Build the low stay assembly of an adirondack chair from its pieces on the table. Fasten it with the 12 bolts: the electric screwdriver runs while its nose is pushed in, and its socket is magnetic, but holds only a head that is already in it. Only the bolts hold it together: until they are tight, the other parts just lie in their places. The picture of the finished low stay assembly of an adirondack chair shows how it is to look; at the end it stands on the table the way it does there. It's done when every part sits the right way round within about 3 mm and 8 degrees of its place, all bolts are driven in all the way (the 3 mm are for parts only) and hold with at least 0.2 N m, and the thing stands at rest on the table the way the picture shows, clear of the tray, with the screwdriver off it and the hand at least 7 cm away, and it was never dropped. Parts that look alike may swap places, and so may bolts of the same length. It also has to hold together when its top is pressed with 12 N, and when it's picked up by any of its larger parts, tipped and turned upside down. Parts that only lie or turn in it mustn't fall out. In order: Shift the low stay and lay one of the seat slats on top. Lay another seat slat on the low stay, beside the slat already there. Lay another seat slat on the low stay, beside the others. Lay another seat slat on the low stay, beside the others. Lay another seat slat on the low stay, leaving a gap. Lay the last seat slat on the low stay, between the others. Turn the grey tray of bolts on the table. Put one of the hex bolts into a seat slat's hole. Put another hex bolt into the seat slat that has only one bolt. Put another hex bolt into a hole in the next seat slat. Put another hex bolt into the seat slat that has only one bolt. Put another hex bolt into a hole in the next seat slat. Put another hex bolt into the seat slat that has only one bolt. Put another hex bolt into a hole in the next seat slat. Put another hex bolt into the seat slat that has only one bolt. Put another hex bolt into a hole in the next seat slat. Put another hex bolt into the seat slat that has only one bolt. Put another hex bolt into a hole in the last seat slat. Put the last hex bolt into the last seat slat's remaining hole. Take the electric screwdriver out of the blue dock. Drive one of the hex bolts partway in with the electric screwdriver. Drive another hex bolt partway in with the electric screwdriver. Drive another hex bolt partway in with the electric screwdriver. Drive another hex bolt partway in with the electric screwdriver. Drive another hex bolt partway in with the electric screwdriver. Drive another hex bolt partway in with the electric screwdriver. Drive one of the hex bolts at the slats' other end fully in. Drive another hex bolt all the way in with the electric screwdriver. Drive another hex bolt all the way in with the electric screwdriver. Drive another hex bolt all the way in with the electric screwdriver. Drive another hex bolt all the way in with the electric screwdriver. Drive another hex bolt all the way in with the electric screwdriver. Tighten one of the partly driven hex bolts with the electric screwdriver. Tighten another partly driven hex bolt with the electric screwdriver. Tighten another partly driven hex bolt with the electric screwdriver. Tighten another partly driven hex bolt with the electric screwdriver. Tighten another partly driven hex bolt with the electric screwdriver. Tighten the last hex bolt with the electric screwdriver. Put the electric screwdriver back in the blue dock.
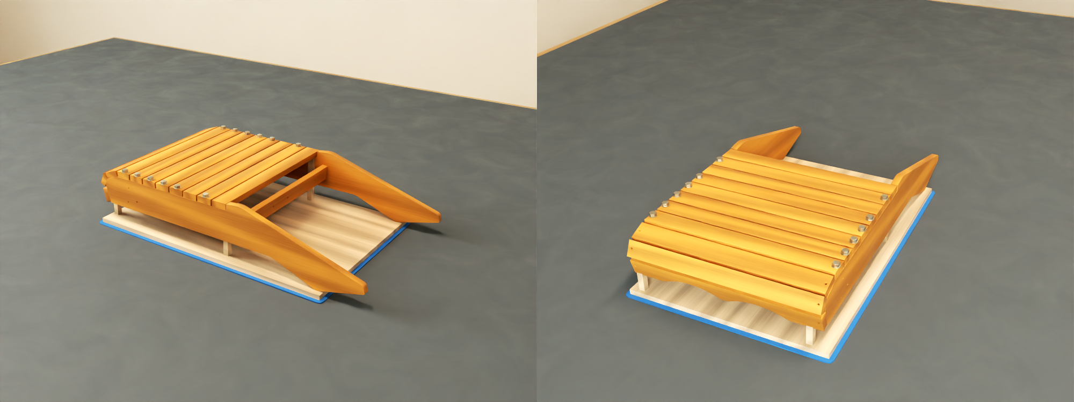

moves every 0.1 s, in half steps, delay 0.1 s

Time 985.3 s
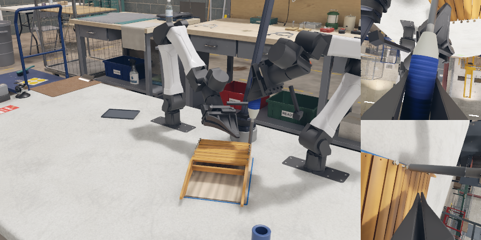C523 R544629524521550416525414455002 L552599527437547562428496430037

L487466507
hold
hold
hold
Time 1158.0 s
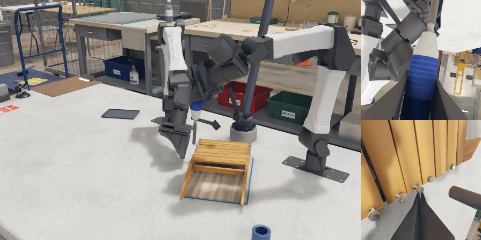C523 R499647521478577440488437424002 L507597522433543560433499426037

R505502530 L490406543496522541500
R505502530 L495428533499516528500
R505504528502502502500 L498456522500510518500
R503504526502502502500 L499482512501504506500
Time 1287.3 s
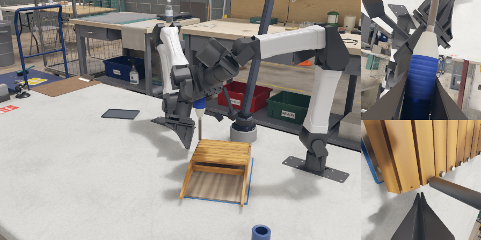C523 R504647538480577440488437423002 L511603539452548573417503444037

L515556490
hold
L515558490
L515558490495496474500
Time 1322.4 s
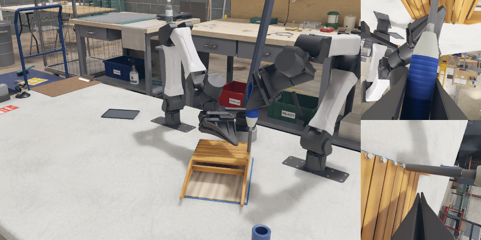C523 R540629510520549415526414456002 L547601512426547548446502416037

L484484498503504508500
hold
hold
L488476501
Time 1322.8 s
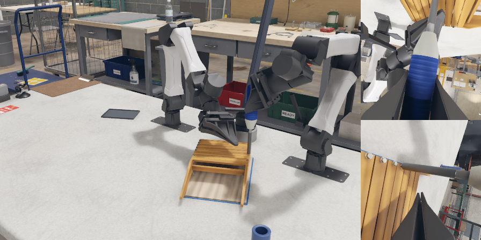C523 R540629510520549415526414456002 L547602511427547549447505416037

hold
hold
hold
hold
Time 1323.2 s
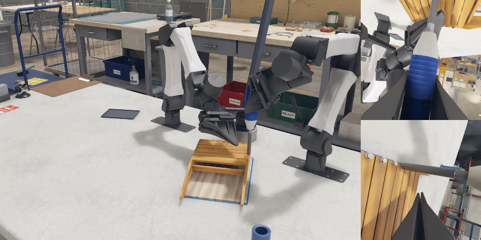C523 R540629510520549415526414456002 L546602511427548549447505416037

hold
hold
hold
hold
hold
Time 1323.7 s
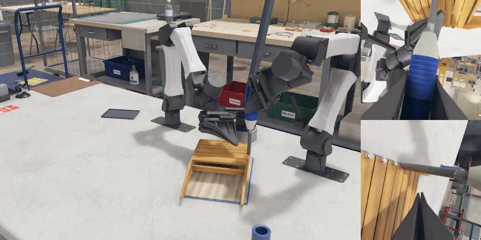C523 R540629510520549415526414456002 L546602511427548549447505416037

hold
hold
hold
hold
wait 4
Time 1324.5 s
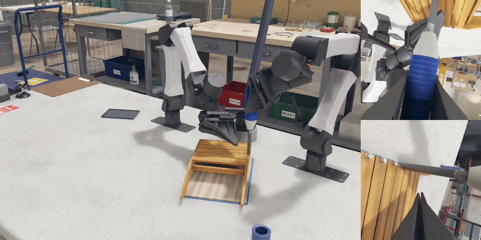C523 R540629510520549415526414456002 L546602511427548549447505416037

L490476501499504510500
L492482501499502508500
L496488498498502504500
L502498498498500500500
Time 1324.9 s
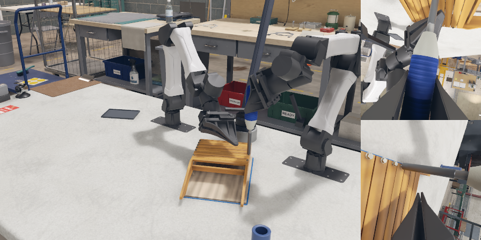C523 R540629510520549415526414456002 L546602511427548549447505416037

L506506495500498496500
L505514493499498492500
L505520491501498488500
L505526491501498486500
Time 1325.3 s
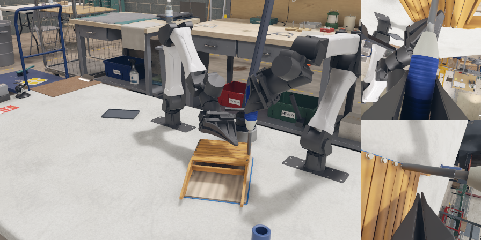C523 R540629510520549415526414456002 L547603510427548549447505416037

L505528489502498484500
L509530491500496484500
L511530491500496484500
L511528491
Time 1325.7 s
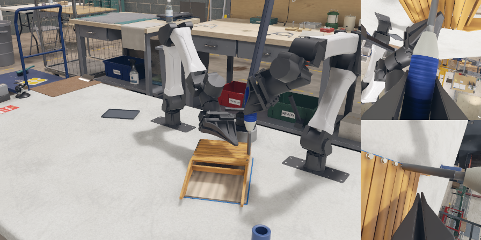C523 R540629510520549415526414456002 L546604510428548550447507416037

hold
hold
L511528493
L511528493498496484500
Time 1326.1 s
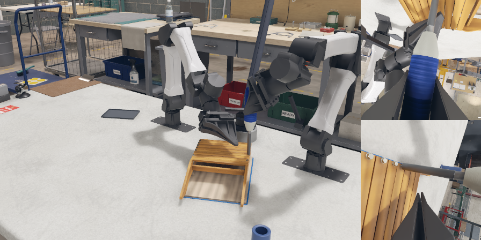C523 R540629510520549415526414456002 L546604510428548550447508416037

L511530491
L509530491
hold
hold
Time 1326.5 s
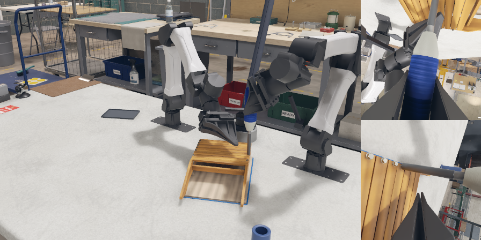C523 R540629510520549415526414456002 L546604510428549550447508416037

L509530489498496484500
hold
L509530489
L509530489498496484500
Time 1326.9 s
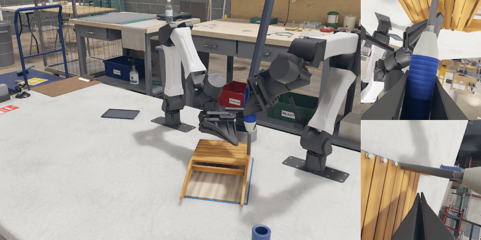C523 R540629510520549415526414456002 L546604510428549550447508416037

hold
hold
hold
L511530489
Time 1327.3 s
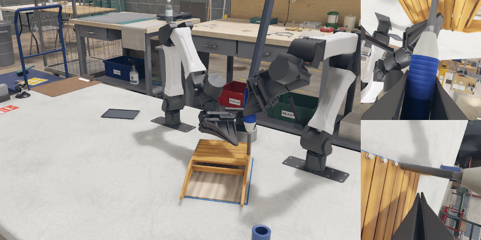C523 R540629510520549415526414456002 L546604510429549550447509416037

L509530489
hold
hold
hold
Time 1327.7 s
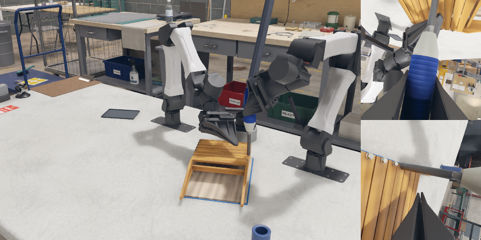C523 R540629510520549415526414456002 L546604510429549550447509416037

hold
hold
L511530489498496484500
hold
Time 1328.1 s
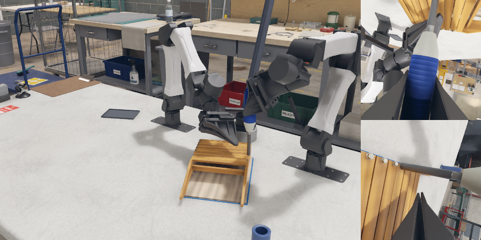C523 R540629510520549415526414456002 L546604510429549550447509416037

hold
L511530489
hold
hold
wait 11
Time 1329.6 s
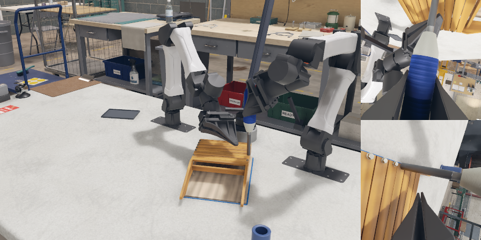C523 R541629510520549415526414456002 L545605509429549550447510416037

hold
hold
hold
hold
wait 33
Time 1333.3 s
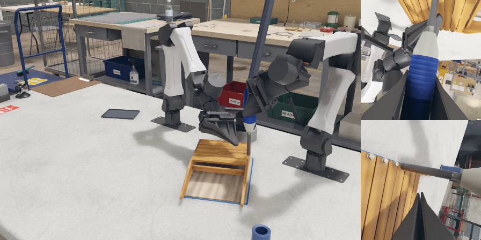C523 R541629510520549415526414456002 L545605509429549550447510416037

hold
L509516493495498492500
L504496498494500503500
L498474502493502513500
L493454509494506523500
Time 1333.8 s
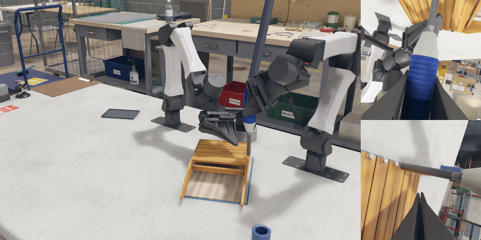C523 R541629510520549415526414456002 L545604509429549550447509416037

L489442511495508529500
L483436514495510533500
L483430514494510537500
L483428514492510537500
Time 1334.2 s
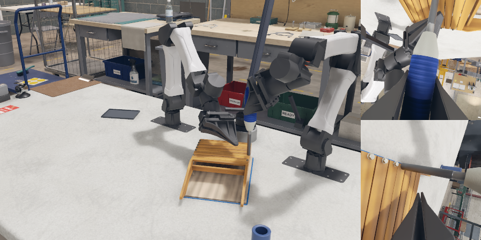C523 R541629510520549415526414456002 L546603510428548550447507416037

L487430513490508535500
L491440511489506531500
L497446510487504527500
L503446512485504528500
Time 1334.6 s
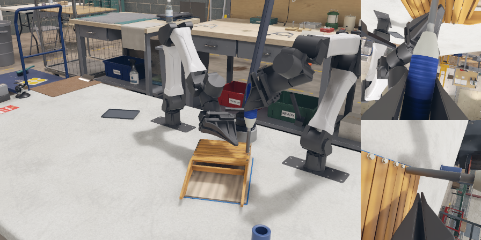C523 R541630510520549415526414456002 L546601511426546549446502416037

L505448512485504528500
hold
R497500510 L497460512490508523500
R497500514 L492466519494514523500
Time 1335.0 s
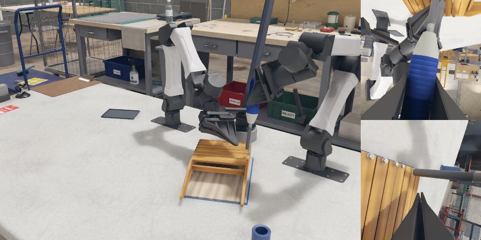C523 R541630510520549415526414456002 L548598512423544547446495416037

R498502520504504500500 L490468523496516522500
R497502526 L489466529496518524500
R499502532 L491466529496518524500
R499502534 L489464531496520524500
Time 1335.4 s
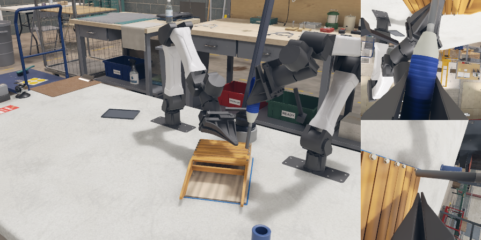C523 R541629512520549415525414456002 L548597514424543548444493417037

R499502530 L489466529
R498502524 L489468527498518522500
R498502518 L490476523500516518500
L494486517503510510500
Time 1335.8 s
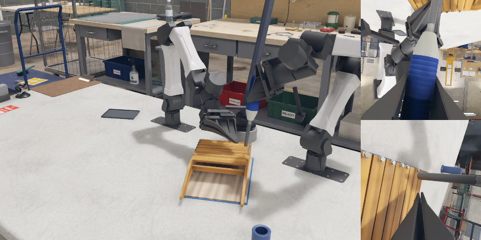C523 R541629514520550415525414456002 L549596516425542550442491419037

L495498513506506501500
L497508510510504495500
L499514508511502491500
L501516508511500489500
L501512508
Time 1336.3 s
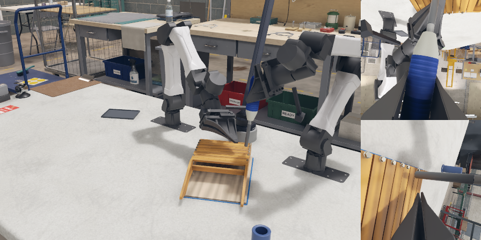C523 R541629514519550415525414455002 L549598516426543552441495420037

R497502512 L499506508506502497500
L497500508
hold
hold
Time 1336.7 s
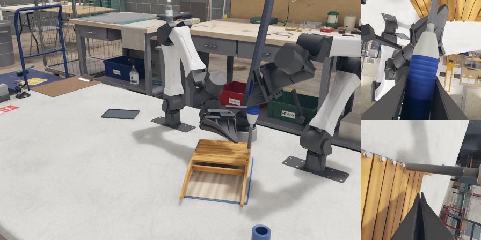C523 R541629514519550415525414455002 L549600517428546552441500419037

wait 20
L495484507501504508500
L491472507501504512500
L491468507501504514500
hold
L489468507500506516500
L488468505496508519500
hold
hold
L486470503
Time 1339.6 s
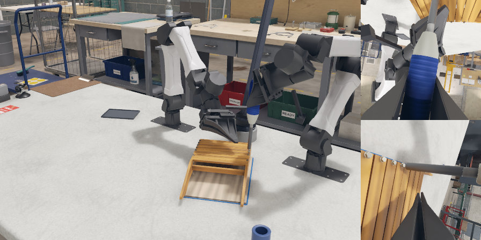C523 R541629514519550416525414455002 L549600517428546552441500419037

L484474502499506514500
L482478500501506510500
L482484500503506508500
L482486498503506506500
L484484498503506506500
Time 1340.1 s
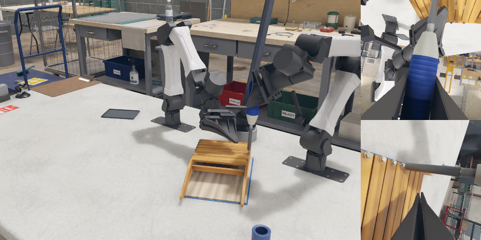C523 R541629514519550416525414455002 L549601516429546553441501419037

L486482499
hold
hold
hold
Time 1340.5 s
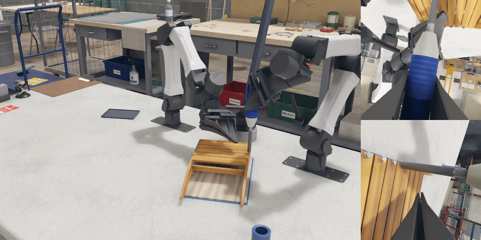C523 R541629514519550416525414455002 L548602516430547554441504420037

hold
hold
hold
hold
hold
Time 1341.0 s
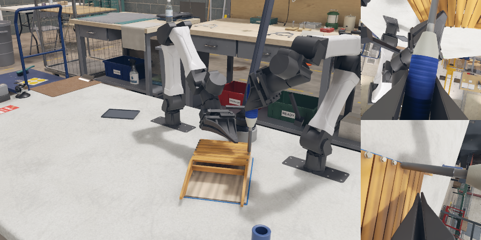C523 R541629514519550416525414455002 L548602516430547554441504420037

hold
hold
hold
hold
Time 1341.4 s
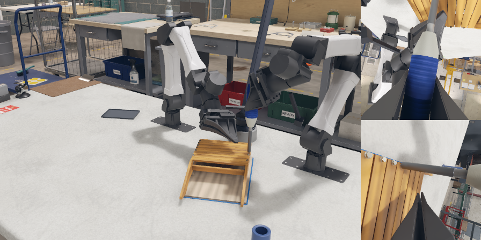C523 R541629514519550416525414455002 L548602516430547554441504420037

hold
hold
hold
hold
